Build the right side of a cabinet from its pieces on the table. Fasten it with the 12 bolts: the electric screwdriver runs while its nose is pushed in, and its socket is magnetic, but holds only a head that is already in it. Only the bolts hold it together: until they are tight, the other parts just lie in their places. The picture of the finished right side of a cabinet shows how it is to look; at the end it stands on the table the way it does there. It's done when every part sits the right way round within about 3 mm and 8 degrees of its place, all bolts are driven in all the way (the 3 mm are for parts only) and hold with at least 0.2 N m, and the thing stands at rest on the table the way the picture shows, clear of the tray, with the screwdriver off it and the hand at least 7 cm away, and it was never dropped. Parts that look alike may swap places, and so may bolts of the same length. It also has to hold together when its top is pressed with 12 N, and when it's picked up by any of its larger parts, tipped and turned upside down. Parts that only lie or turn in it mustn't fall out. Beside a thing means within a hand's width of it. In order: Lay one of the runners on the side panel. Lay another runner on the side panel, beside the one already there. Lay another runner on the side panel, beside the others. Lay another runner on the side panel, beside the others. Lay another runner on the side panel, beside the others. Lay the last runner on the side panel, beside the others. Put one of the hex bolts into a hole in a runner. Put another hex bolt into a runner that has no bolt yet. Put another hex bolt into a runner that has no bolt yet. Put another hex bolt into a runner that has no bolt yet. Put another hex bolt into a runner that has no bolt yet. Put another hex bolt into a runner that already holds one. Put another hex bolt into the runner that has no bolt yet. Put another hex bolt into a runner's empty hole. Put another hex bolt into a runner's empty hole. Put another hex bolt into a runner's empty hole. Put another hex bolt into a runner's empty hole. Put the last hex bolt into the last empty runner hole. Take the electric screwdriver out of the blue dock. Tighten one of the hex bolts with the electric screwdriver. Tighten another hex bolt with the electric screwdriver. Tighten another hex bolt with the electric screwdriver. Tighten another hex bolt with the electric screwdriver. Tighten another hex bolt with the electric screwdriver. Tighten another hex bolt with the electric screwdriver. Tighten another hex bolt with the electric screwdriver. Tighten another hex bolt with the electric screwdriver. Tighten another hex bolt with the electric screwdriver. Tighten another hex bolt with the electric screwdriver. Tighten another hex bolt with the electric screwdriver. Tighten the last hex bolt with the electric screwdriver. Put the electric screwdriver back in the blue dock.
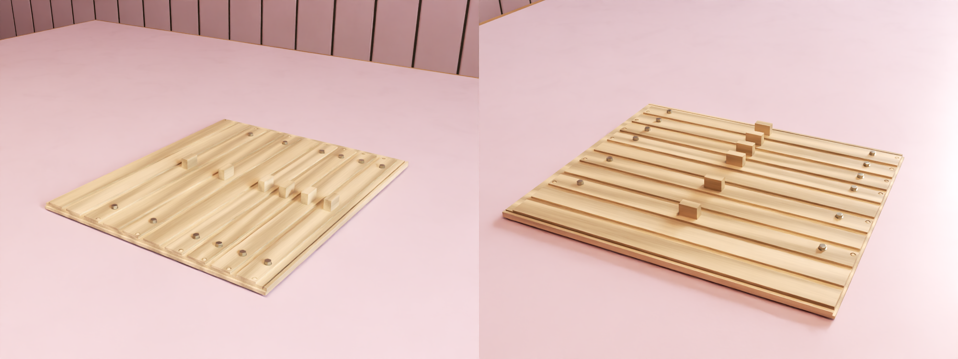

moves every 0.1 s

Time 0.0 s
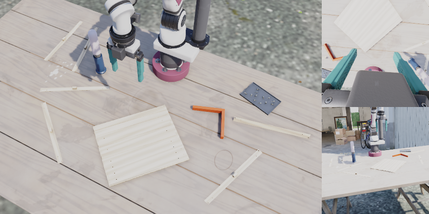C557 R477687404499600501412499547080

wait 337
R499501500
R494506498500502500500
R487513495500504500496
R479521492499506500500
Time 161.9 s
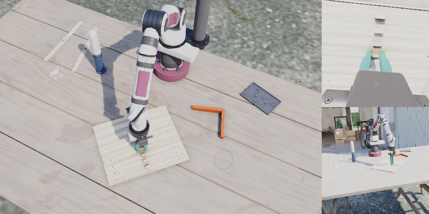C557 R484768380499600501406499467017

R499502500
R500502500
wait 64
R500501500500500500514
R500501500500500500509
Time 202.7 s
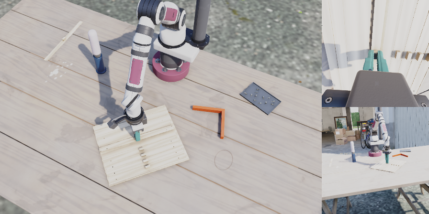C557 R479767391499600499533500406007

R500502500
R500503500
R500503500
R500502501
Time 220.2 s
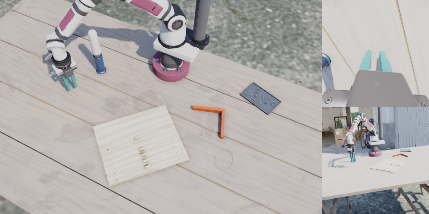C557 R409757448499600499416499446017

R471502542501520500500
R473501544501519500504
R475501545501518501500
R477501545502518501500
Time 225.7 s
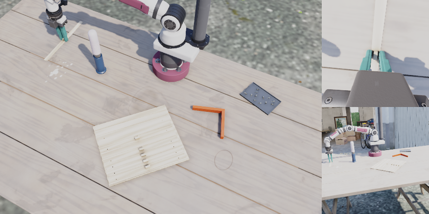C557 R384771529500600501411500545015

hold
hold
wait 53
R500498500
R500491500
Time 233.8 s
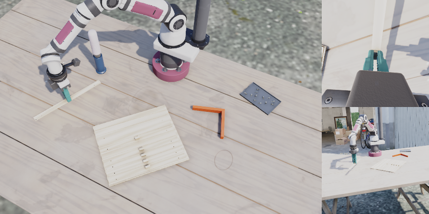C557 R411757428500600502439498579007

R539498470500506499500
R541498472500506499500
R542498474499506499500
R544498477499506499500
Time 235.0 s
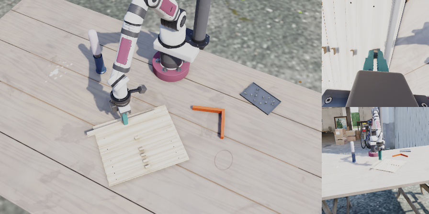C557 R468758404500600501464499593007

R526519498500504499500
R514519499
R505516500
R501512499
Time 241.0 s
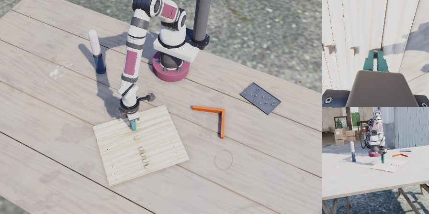C557 R475768403501600501467499594007

R499503500
R500502500
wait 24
R500502500
hold
hold
hold
hold
hold
hold
hold
hold
hold
hold
hold
hold
hold
hold
hold
hold
hold
hold
hold
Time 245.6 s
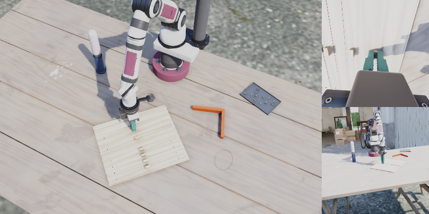C557 R475769403501600501467499594007

R500502500500500500515
R500502500500500500509
hold
hold
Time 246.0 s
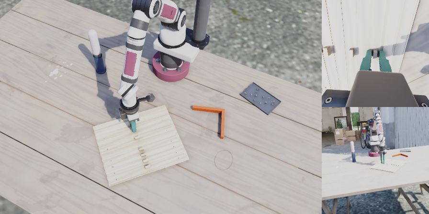C557 R475769403501600501467499594015

hold
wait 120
R501499500
R501492500
R502484499
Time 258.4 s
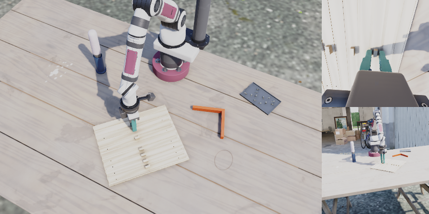C557 R475768403501600501467499594016

R508481497
R517481494501501500500
R530484491501502500500
R541487488502502500500
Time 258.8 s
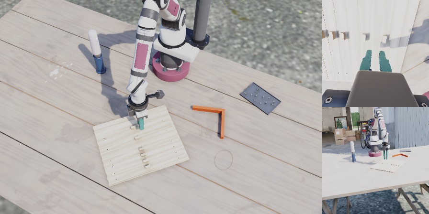C557 R485759400500600502469498595016

R547492489502502500500
R549496491501503500503
R551499495501503500500
R551501498501503500500
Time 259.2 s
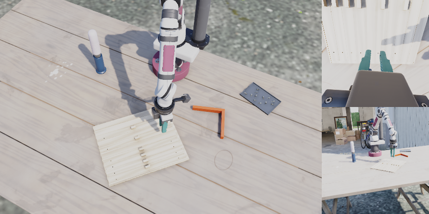C557 R507757396498600504472495596019

R551502500501503500495
R551502502501502500500
R551502504501502500500
R552501506501503501500
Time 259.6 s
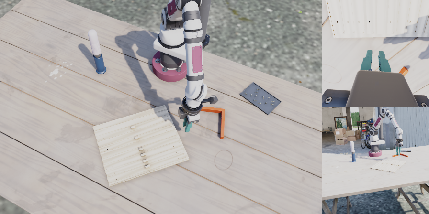C557 R529758397495600506476493597013

R551501508500503501500
R551502509500503500500
R550502512500503500500
R550501513500502501500
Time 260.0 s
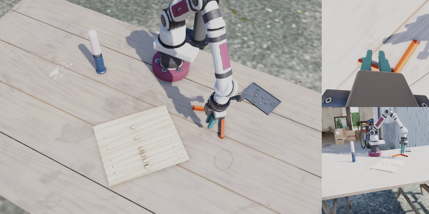C557 R552758402492600505481493598013

R549500514500502501503
R548500515499503501500
R548501517499503501500
R547502519499502501500
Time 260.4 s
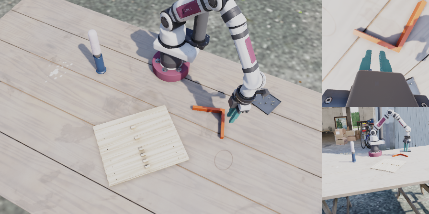C557 R573758409489599504484494599016

R545502521499502500496
R544502524499502500500
R543502527499502500500
R542502529498503501500
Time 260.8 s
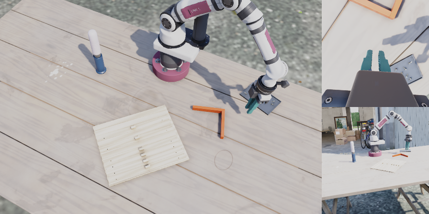C557 R592759419487599502488497599012

R541505530
R537508530498502500500
R530511526
R523514521499501500500
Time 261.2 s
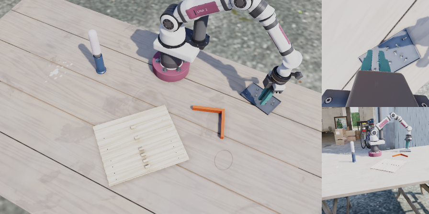C557 R606763431485599499490500600012

R513517513
R505516507
R502510503
hold
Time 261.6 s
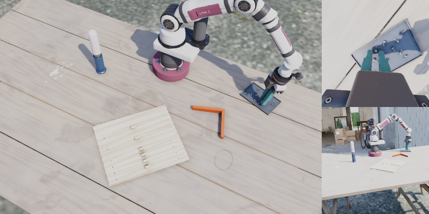C557 R609768434485599499490500600012

hold
hold
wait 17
R500503500
R499506501500501500500
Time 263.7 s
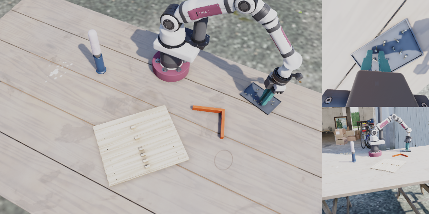C557 R609769434485599499490500600012

R499506501
R500505500
R501503500
hold
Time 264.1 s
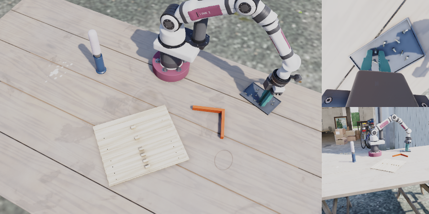C557 R609771434485599499491500600013

hold
R500501500500500500487
hold
hold
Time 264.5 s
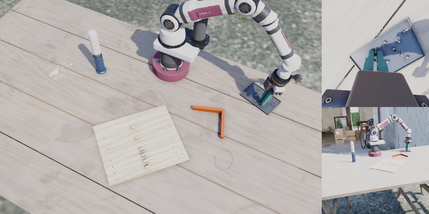C557 R609771434485599499491500600006

hold
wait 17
R499495500
R499487499
R497481494501502498500
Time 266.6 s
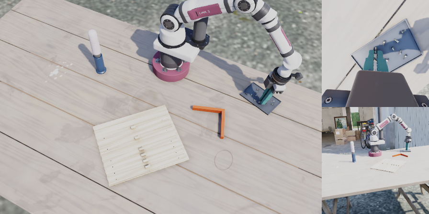C557 R609767434486599499492500600006

R494480487502504496500
R488482478504508494500
R482487469505511491500
R479491466505512489500
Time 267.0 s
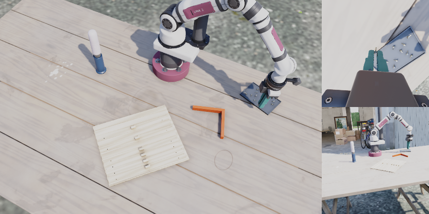C557 R602760423499600507505493600006

R479495467503512489500
R477497467502513489500
R473497464502514488500
R469498463500514487500
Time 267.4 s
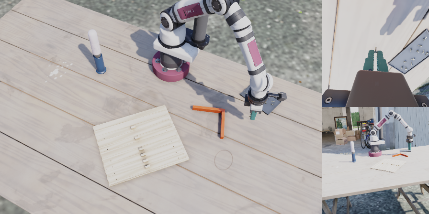C557 R591758408519598509523486596006

R467500463499515486500
R466500464498515487500
R466499464496514488500
R465498465495513488500
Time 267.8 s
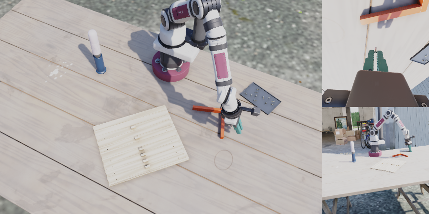C557 R577758394538593501538483591006

R464497465495513488500
R464498466494513490500
R464498467493513491500
R463498468493513491500
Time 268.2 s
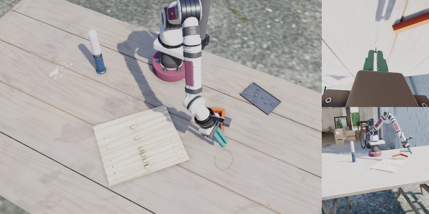C557 R558757377553583483554482582006

R461499468493512492500
R459499470492512493500
R458498472492512493500
R458498474492511494500
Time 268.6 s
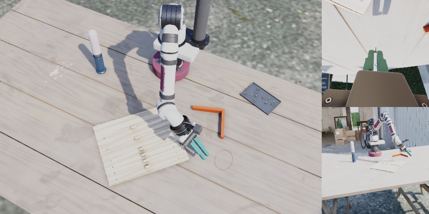C557 R540756365558573464566484573006

R458498475492511495500
R457499477492511495500
R456500479492510496500
R455499480491510497500
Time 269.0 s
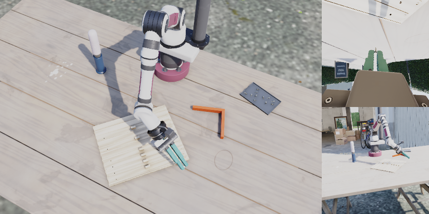C557 R520756355556564447576487564006

R454498482491510497500
R453499485492510497500
R451499487492510497500
R452500490492510498500
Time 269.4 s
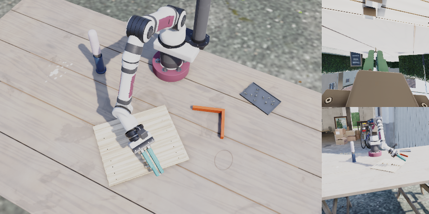C557 R501755350551555434583490555006

R453500493492510499500
R453501496491510499500
R453503498491510499500
R454506500492510499500
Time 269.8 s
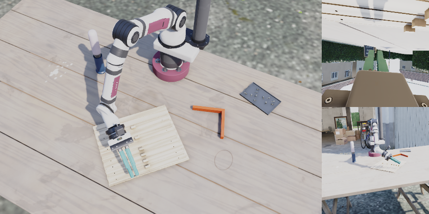C557 R479756348541545420590495543006

R456509502493509500500
R464512503494507500500
R476516504496505500500
R488515503
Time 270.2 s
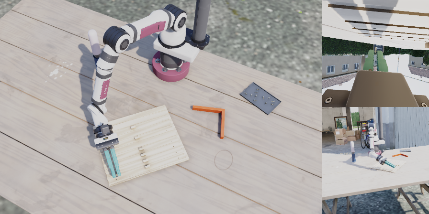C557 R463761350532537413594498533006

R496511501
R500508499
R501506499
R501503500
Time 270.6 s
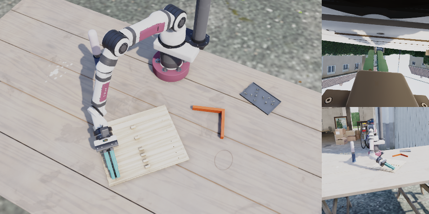C557 R462765350531537412594498533006

hold
R500501500
hold
hold
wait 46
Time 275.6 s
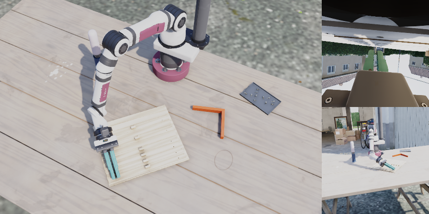C557 R462766350531537412594498533006

R500500500500501500500
R499501500501502500500
hold
hold
R500501500
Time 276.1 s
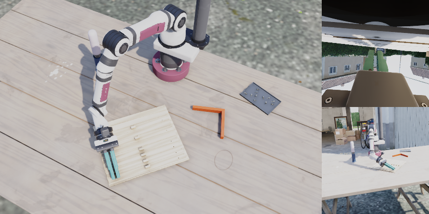C557 R462766350530538412595498531006

hold
R499501500
hold
R500501500
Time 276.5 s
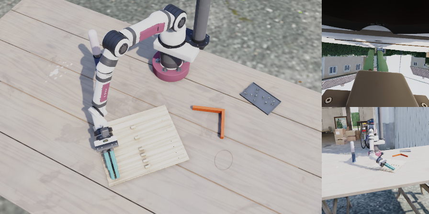C557 R462766350530538412595498531006

hold
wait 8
R500501500
hold
R500501501
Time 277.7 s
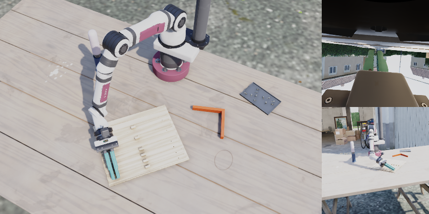C557 R462767350530538412595498531006

R500502501
R499502500
R500501499500500500514
R500501500500500500507
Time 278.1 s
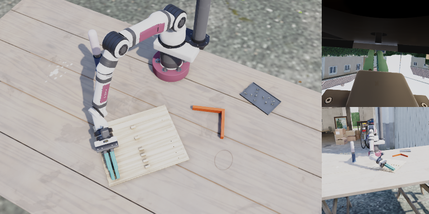C557 R462767350530537412595498531006

hold
hold
hold
hold
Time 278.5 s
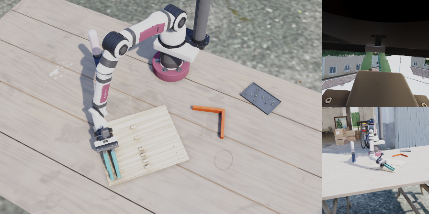C557 R462767350530537412595498531013

hold
hold
hold
hold
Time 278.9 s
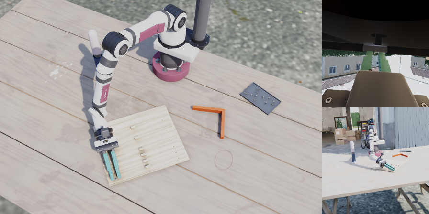C557 R462767350530537412595498531013

hold
hold
hold
hold
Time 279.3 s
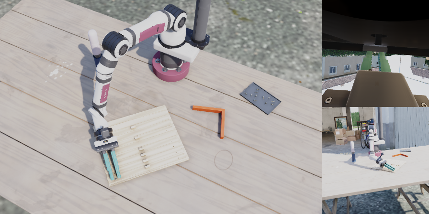C557 R462767350530537412595498531013

hold
hold
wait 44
R500499500
R500493500
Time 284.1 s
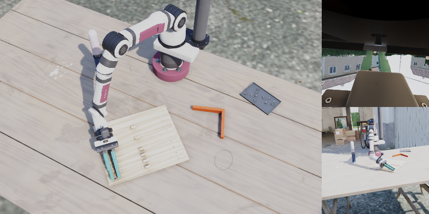C557 R462767350530537412595498531013

R502485499500499501500
R512481497500495505500
R523480494500490510500
R535485492499485516500
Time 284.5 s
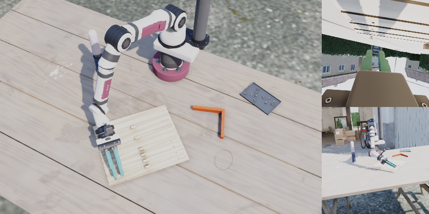C557 R467760349533540415592505538013

R544491490497481520500
R549496491496478521500
R550498493496477521500
R550500495496476521500
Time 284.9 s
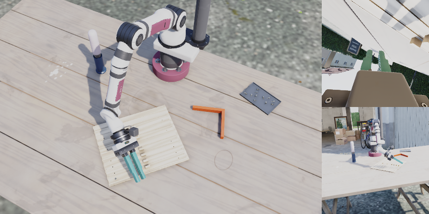C557 R487757345544549424570534563013

R550501498495475521500
R550502500494475520500
R550501502493474519500
R549501505492473518500
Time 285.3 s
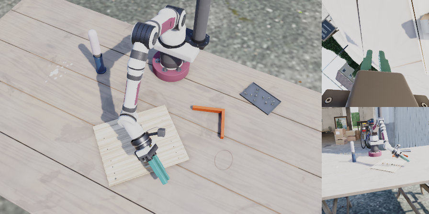C557 R510757344553558438528557577013

R548500509492473518500
R547500511492473517500
R546500513491473516500
R545500515491472515500
